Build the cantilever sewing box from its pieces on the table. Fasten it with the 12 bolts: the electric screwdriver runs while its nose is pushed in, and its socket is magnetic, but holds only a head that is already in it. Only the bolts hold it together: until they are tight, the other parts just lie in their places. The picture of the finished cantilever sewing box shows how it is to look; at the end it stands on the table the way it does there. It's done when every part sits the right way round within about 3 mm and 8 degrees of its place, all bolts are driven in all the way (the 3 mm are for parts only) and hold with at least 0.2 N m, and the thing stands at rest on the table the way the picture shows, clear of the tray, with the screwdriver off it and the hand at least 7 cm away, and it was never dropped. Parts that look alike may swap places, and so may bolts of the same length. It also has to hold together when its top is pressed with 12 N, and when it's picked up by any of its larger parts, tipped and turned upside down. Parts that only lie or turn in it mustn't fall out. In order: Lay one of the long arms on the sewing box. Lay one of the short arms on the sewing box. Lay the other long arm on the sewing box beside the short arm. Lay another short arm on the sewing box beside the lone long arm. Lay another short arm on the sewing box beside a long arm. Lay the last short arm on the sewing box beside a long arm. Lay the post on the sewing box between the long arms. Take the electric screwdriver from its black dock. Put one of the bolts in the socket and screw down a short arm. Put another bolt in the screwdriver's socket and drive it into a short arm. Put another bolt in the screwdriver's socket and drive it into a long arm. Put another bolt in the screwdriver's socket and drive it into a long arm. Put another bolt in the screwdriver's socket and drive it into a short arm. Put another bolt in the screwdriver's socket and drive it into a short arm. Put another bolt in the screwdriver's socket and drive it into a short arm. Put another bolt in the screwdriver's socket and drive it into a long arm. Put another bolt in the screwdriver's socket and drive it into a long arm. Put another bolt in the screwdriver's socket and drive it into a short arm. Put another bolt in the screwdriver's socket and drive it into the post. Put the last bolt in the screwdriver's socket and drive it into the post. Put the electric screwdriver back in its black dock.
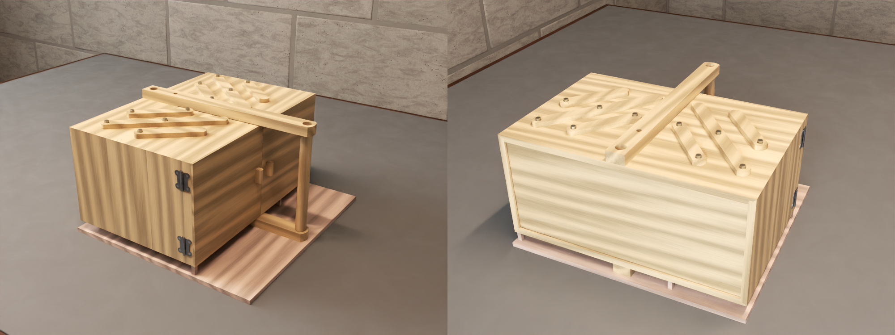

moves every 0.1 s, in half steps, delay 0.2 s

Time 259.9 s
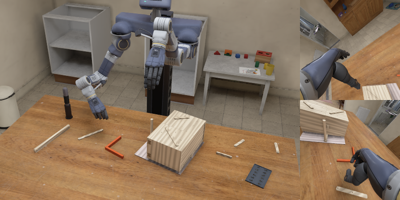C532 R436776632525596514551499414012t517528606i517566607m506543574r490540566l479539560e419756716 L505668556500600500528500596096t515512623i521394624m504394625r487393622l472396602e535673629

R436552505499492503500e477484497
R449550504500492500500
R464544502500494500500
R480532502
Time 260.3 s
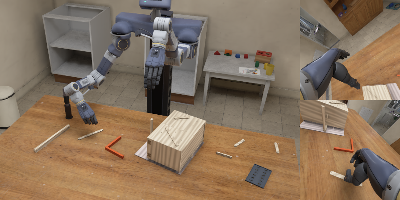C532 R420787633524596515556499417012t517528606i517566607m506543574r490540566l479539560e415753716 L505668556500600500528500596096t515512623i521394624m504394625r487393622l472396602e535673629

R488520503499498503500
R495510503
hold
hold
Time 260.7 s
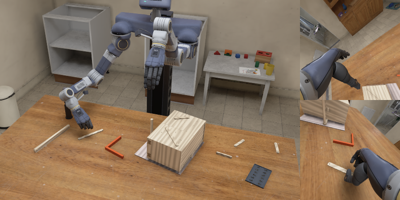C532 R415794634523596516559499419012t517528606i517566607m506543574r490540566l479539560e415753715 L505668556500600500528500596096t515512623i521394624m504394625r487393622l472396602e535673629

hold
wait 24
R503504501
R503516501
R503530501
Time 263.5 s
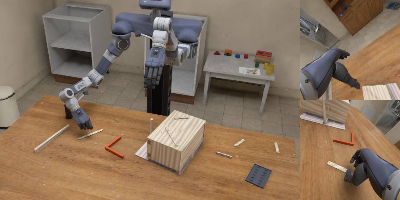C532 R415794634523596516558499419012t517528606i517566607m506543574r490540566l479539560e415753715 L505668556500600500528500596096t515512623i521394624m504394625r487393622l472396602e535673629

R500544500
R500548500
R503542501
R503530501
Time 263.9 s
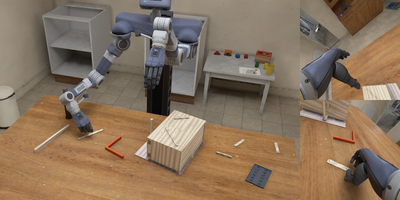C532 R415803633523596516558499419012t517528606i517566607m506543574r490540566l479539560e417754714 L505668556500600500528500596096t515512623i521394624m504394625r487393622l472396602e535673629

R503520501
R503512501
R501506502
hold
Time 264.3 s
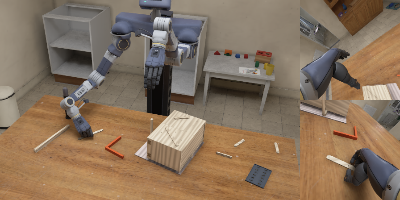C532 R416809633523596516558499419012t517528606i517566607m506543574r490540566l479539560e418755713 L505668556500600500528500596096t515512623i521394624m504394625r487393622l472396602e535673629

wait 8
R504500502
hold
hold
R501502502
hold
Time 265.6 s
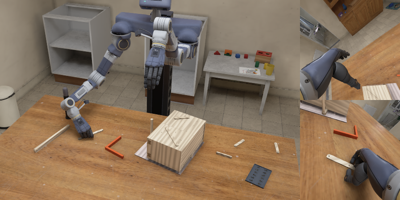C532 R415810633523596516558499419012t518528606i517566607m506543574r490540566l479539560e418755713 L505668556500600500528500596096t515512623i521394624m504394625r487393622l472396602e535673629

hold
R503500501
Rt499500501
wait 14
Rt499501501
hold
hold
hold
hold
hold
hold
Rt499502500i500498500
Rt500505500i501495501
hold
Ri500495500
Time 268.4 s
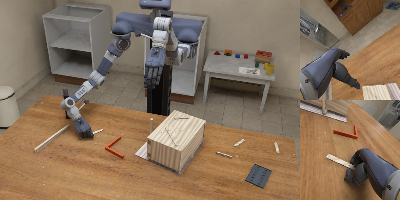C532 R416810633523596516558499419011t517529607i517565608m506543574r490540566l479539560e418755713 L505668556500600500528500596096t515512623i521394624m504394625r487393622l472396602e535673629

Rt500502500i500495500
hold
Rt500499499i501498499
Rt500503498i501495497m500500498r500500498l500500498
Rt501507496i502492495m500500497r500500497
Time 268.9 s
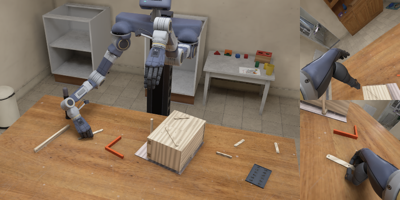C532 R416810633523596515558499419004t518532607i518559609m506543574r490540566l479539560e418755713 L505668556500600500528500596096t515512623i521394624m504394625r487393622l472396602e535673629

Rt501509496m500500497r500500497l501500497
Rt501510496i502490495m500500497r500500497
Rm500500497r500500497l501500497
Rm500500497r500500497
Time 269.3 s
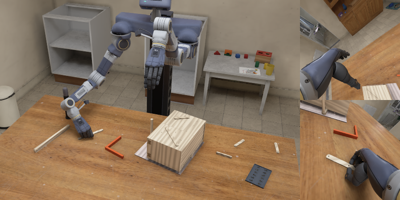C532 R416810633523596515558499419004t518533606i519559608m507544571r490540563l479539558e418755713 L505668556500600500528500596096t515512623i521394624m504394625r487393622l472396602e535673629

Rm500500497r500500497l500500498
Rm500500497r500501497l500500498
Rm500500497l500500498
Rm500500497r500501498l500501498
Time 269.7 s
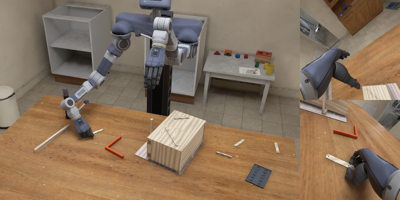C532 R415810633523596515558499419003t519533606i520559608m507544567r490540559l479539554e418755713 L505668556500600500528500596096t515512623i521394624m504394625r487393622l472396602e535673629

Rm500501498
Rm500501498r499501499
Rr499501499l500501499
hold
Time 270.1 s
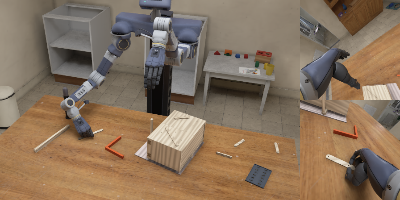C532 R415810633523596515558499419004t519533606i520559608m507545563r490542557l479540552e418755713 L505668556500600500528500596096t515512623i521394624m504394625r487393622l472396602e535673629

Rr500501499l500501499
hold
hold
Rr500501500
hold
hold
hold
hold
hold
hold
hold
hold
hold
hold
hold
hold
Rt501509495
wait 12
R502498503
R502492503
R503484501
R505472497500502500500
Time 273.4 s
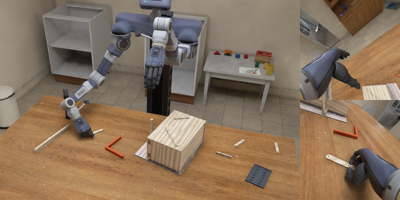C532 R416809633523596516558499419004t519533606i520559608m507545563r490543556l478541551e418755714 L505668556500600500528500596096t515512623i521394624m504394625r487393622l472396602e535673629

R509458492500506500500
R517444485501510502500e491496501
R525434479501512502500
R529426474503516501500
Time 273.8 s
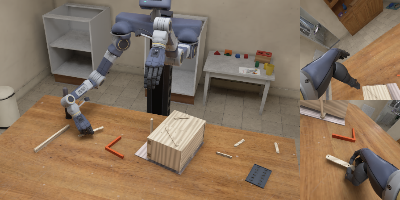C532 R418801631523596515555500416004t519533606i520559608m507545563r490543556l478541551e417755714 L505668556500600500528500596096t515512623i521394624m504394625r487393622l472396602e535673629

R533420469503518501500t502509495
R535418466501520502500
R537420465503520501500
R537420465503520501500
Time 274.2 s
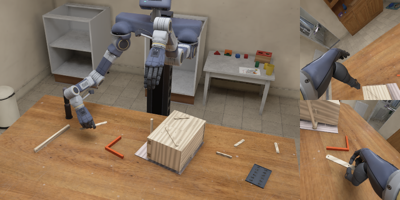C532 R424784624524596513543502410004t519533606i520559608m507545563r490543556l478541551e416753712 L505668556500600500528500596096t515512623i521394624m504394625r487393622l472396602e535673629

R535418466503522501500e481474467
R534420467503522501500
R535424468503520501500
R531434470502518499500
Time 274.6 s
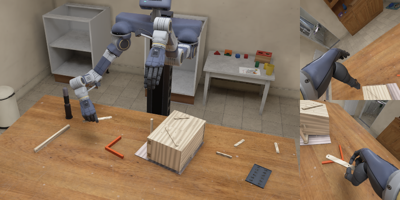C532 R432766616525596512528504404004t519533606i520559608m507545563r490543556l478541551e412748704 L505668556500600500528500596096t515512623i521394624m504394625r487393622l472396602e535673629

R525444476500514500500
R518458483500510500500
R513472490500506500500
R507486496500504500500
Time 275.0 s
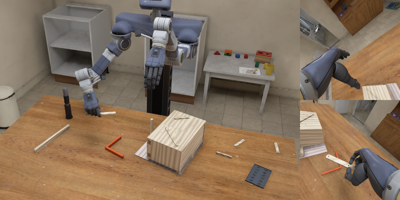C532 R437754610526596510517506402004t519533606i520559608m507545563r490543556l478541551e411743696 L505668556500600500528500596096t515512623i521394624m504394625r487393622l472396602e535673629

hold
R503498501
hold
hold
hold
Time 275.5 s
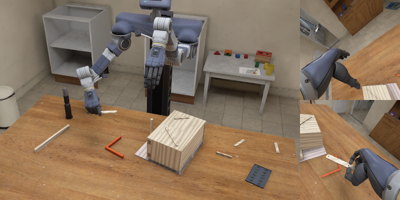C532 R438752609527596510515506401004t519533606i520559608m507545563r490543556l478541551e411742695 L505668556500600500528500596096t515512623i521394624m504394625r487393622l472396602e535673629

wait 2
B499502500
B498507500
B495515500
B492523500
R508496502501500502500 B489531500
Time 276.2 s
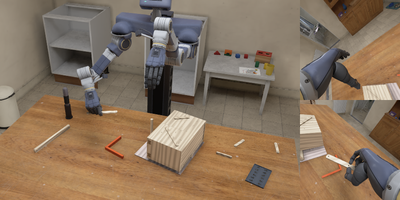C532 R440752609527596510515506401004t519533606i520559608m507545563r490543556l478541551e412742695 L506668556500600500528500596096t515512623i521394624m504394625r487393622l472396602e536673629

R508496502 B487538500
B484545500
B482550499
B481555499
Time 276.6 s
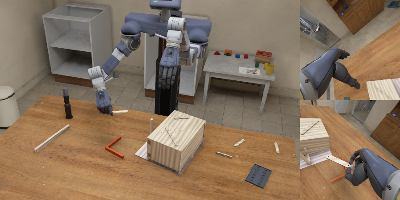C532 R456752610527596510515506401004t519533606i520559608m507545563r490543556l478541551e426742696 L523668557500600500528500596096t515512623i521394624m504394625r487393622l472396602e550673629

B480559500
B479561500
B478563500
B477564500
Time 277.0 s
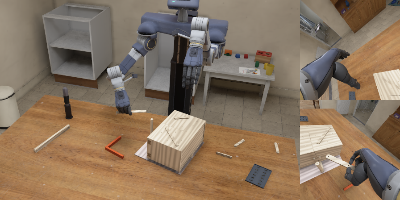C532 R486752612527596510515506401004t519533606i520559608m507545563r490543556l478541551e459742698 L553668558500600500528500596096t515512623i521394624m504394625r487393622l472396602e583673631

B477564499
R502498503 B478563499
B479560500
B480557500
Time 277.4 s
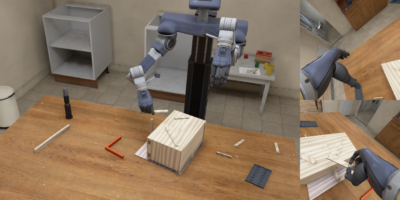C532 R513752613526596510515506401004t519533606i520559608m507545563r490543556l478541551e481742699 L580668560500600500528500596096t515512623i521394624m504394625r487393622l472396602e605673632

B482552500
Ri500489494 B484547500
B486541500
Ri501490494 B488534499
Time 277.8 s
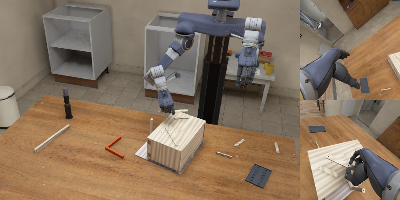C532 R539752615526596510515506401004t519533606i520559608m507545563r490543556l478541551e509742701 L606668561500600500528500596096t515512623i521394624m504394625r487393622l472396602e633673634

Ri502490495 B491526500
B493519500
B496511500
hold
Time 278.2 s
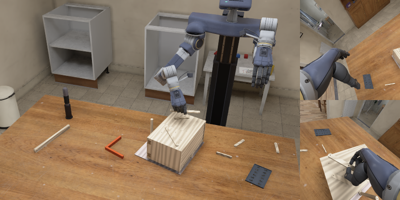C532 R554752615526596510515506401004t520533606i518559608m507545563r490543556l478541551e525742702 L621668562500600500528500596096t515512623i521394624m504394625r487393622l472396602e649673635

hold
hold
hold
hold
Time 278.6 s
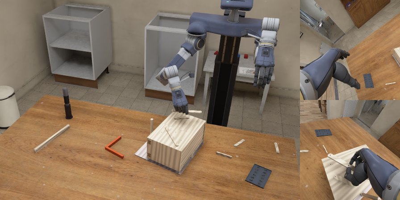C532 R555752616527596510515506401004t520533606i518559608m507545563r490543556l478541551e528742702 L622668562500600500528500596096t515512623i521394624m504394625r487393622l472396602e652673635

hold
hold
Ri502490494
hold
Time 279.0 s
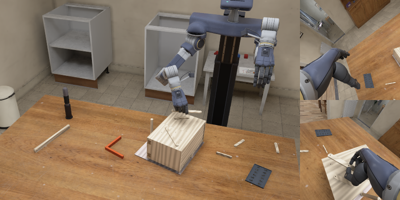C532 R555752616526596510515506401004t520533606i518559608m507545563r490543556l478541551e528742702 L622668562500600500528500596096t515512623i521394624m504394625r487393622l472396602e652673635

Rt500509495
hold
hold
hold
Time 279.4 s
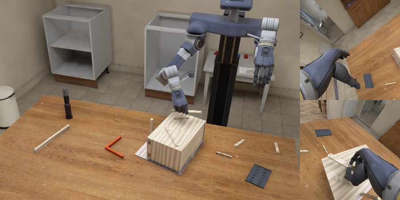C532 R555752616527596510515506401004t520533606i518559608m507545563r490543556l478541551e528742702 L622668562500600500528500596096t515512623i521394624m504394625r487393622l472396602e652673635

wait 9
Rt500509495
hold
hold
hold
hold
hold
Rt499509495
hold
Ri502489494
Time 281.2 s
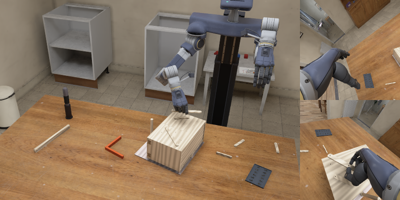C532 R555752616527596510515506401004t519533606i518559608m507545563r490543556l478541551e528742702 L622668562500600500528500596096t515512623i521394624m504394625r487393622l472396602e652673635

hold
R501500502
R501502502
R501506502
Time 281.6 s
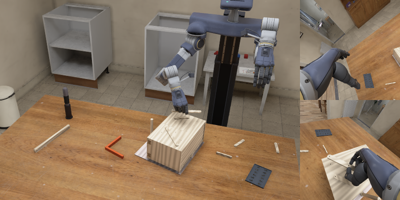C532 R555752616527596510515506401004t519533606i518559608m507545563r490543556l478541551e528742702 L622668562500600500528500596096t515512623i521394624m504394625r487393622l472396602e652673635

R500514500
R498520501
R497526502
R499526503
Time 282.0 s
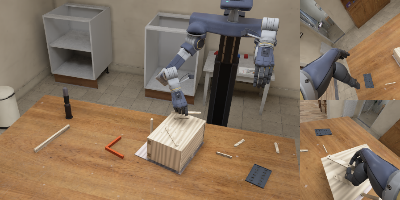C532 R555754615527596510515506401004t519533606i518559608m507545563r490543556l478541551e528743702 L622668562500600500528500596096t515512623i521394624m504394625r487393622l472396602e652673635

R500522504
R499516503
R501512502
R501508502
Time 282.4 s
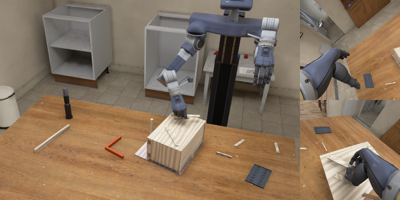C532 R554760616527596510515506401004t519533606i518559608m507545563r490543556l478541551e530745704 L622668562500600500528500596096t515512623i521394624m504394625r487393622l472396602e652673635

R501504502
R501502502
hold
R501500502
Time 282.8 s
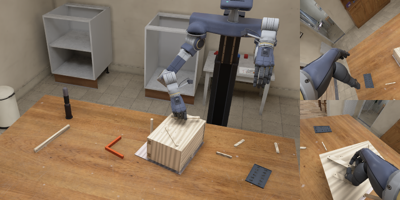C532 R554762616527596510515506401004t519533606i518559608m507545563r490543556l478541551e531746705 L622668562500600500528500596096t515512623i521394624m504394625r487393622l472396602e652673635

hold
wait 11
Rt499509495
hold
hold
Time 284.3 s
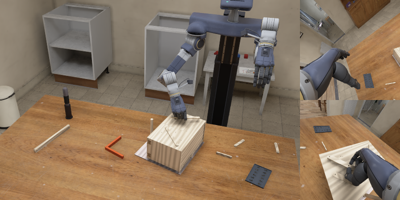C532 R554762616527596510515506401004t519533606i518559608m507545563r490543556l478541551e531746705 L622668562500600500528500596096t515512623i521394624m504394625r487393622l472396602e652673635

hold
hold
hold
hold
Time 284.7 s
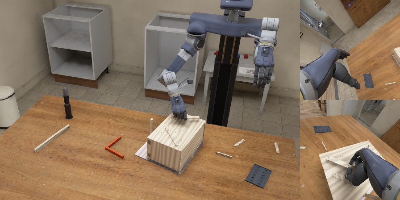C532 R554762616527596510515506401004t518533606i518559608m507545563r490543556l478541551e531746705 L622668562500600500528500596096t515512623i521394624m504394625r487393622l472396602e652673635

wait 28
R503502501
R503508501500498500500
R501512502501498497500
R501516502501498495500
R500518500501496495500
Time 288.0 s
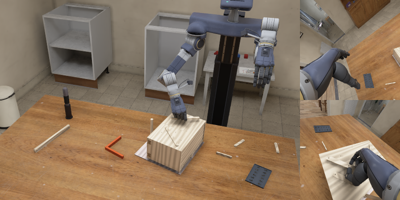C532 R554764615527596511516506401004t518533606i518559608m507545563r490543556l478541551e531747705 L622668562500600500528500596096t515512623i521394624m504394625r487393622l472396602e652673635

R500516500
R501514502501498497500
R501510502
R503506501t501509496
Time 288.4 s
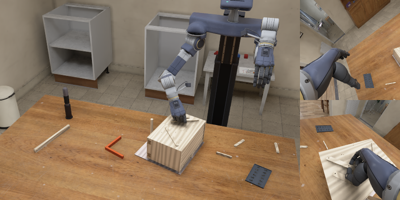C532 R554768615530595512518507402004t518533606i518559608m507545563r490543556l478541551e532748706 L622668562500600500528500596096t515512623i521394624m504394625r487393622l472396602e652673635

R503504501
R502504503
hold
R502504503
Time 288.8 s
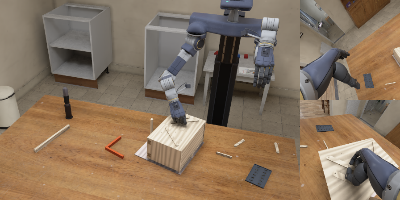C532 R554769615531594512518507402004t518533607i518558608m507545563r490543556l478541551e533748706 L622668562500600500528500596096t515512623i521394624m504394625r487393622l472396602e652673635

hold
hold
hold
hold
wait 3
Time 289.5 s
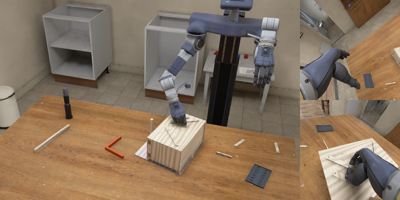C532 R554769615531594512518506402004t518533607i518558608m507545563r490543556l478541551e533748706 L622668562500600500528500596096t515512623i521394624m504394625r487393622l472396602e652673635

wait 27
Rt500509495
hold
hold
hold
hold
hold
hold
hold
hold
hold
hold
hold
hold
hold
hold
R500500504
R499500503500502500500
R499498503500506500500t501510495
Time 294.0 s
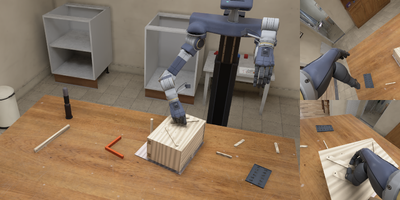C532 R554769615531594512518506402004t518533607i518558608m507545563r490543556l478541551e533748706 L622668562500600500528500596096t515512623i521394624m504394625r487393622l472396602e652673635

R501500502
R501502502
R501502502i502490494
R501502502
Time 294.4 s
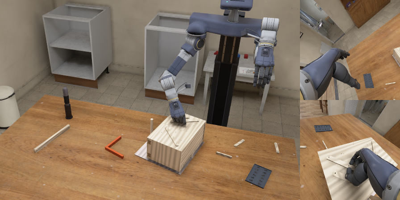C532 R554769615531594511516507401004t518533607i518558608m507545563r490543556l478541551e533749707 L622668562500600500528500596096t515512623i521394624m504394625r487393622l472396602e652673635

hold
R501502502
hold
hold
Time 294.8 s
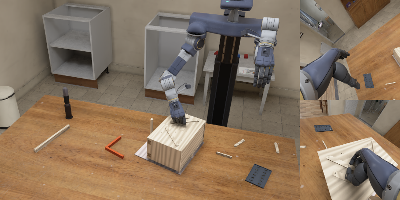C532 R554769615531594511516506401004t518533607i518558608m507545563r490543556l478541551e533749707 L622668562500600500528500596096t515512623i521394624m504394625r487393622l472396602e652673635

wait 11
Ri502490495
hold
hold
R501502502501500502500
hold
hold
hold
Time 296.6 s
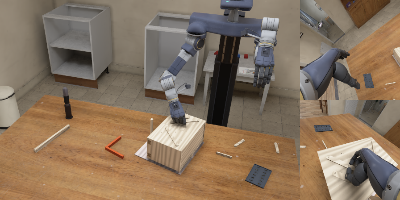C532 R554769615530595511516507401004t518533607i519558608m507545563r490543556l478541551e533749707 L622668562500600500528500596096t515512623i521394624m504394625r487393622l472396602e652673635

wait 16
Rt501510494
hold
hold
Rt500510494
hold
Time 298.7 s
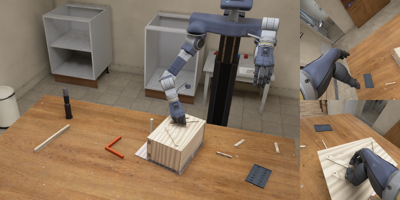C532 R554769615530595511516507401004t518533607i519558608m507545563r490543556l478541551e533749707 L622668562500600500528500596096t515512623i521394624m504394625r487393622l472396602e652673635

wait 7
Rt500507496i501494497
Rt500502499i500498499
Rt500499500i500501500
Rt500497501i500503500
Rt500496500i500504500
Rt500494500i499507501m500500501r500499501l500500501
Rt499495500i498508501m500499505r500498505l500499504
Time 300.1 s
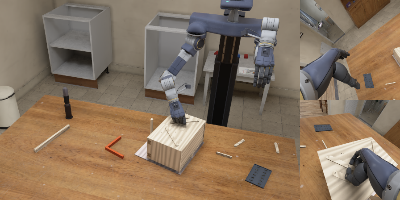C532 R554769615530595511516507401006t518532607i519559607m507545563r490543556l478541551e533749707 L622668562500600500528500596096t515512623i521394624m504394625r487393622l472396602e652673635

Rt499496500m500498507r500499505
Ri499505501m500499507r500499505l500499505
Rt498498500i499504501m500500506r500499505l500499504
Rr500499504l500499504
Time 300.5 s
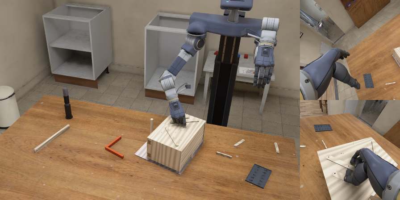C532 R554769615530595511516507401013t518527606i517565607m507543567r490541560l478541554e533749707 L622668562500600500528500596096t515512623i521394624m504394625r487393622l472396602e652673635

R502498503m500501503r500499503
R501488502
R501470502i500501500r500500501
R503454501t501503500i500498499e483478487
